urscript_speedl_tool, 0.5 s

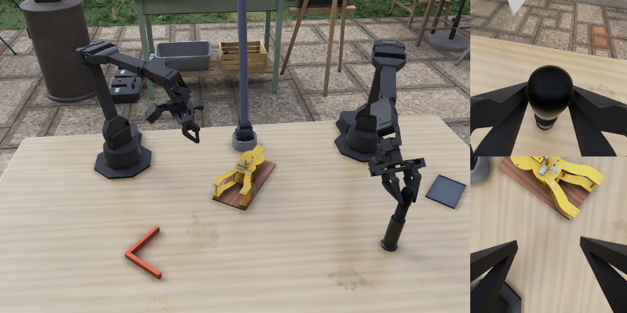R -126 690 1030, 26 96 5, 23 -1 -97, 66. L 464 727 775, 19 65 -74, -97 0 -25, 34. Camera 918, 0 60 80, 100 0 0

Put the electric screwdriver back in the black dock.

speedl(in_tool([0.000, 0.000, -0.001, 0.00, 0.00, 0.00]), a=5) # right
rq_move(0) # right
speedl(in_tool([0.001, 0.000, 0.000, 0.00, 0.01, 0.01]), a=5) # left
rq_move(39) # left
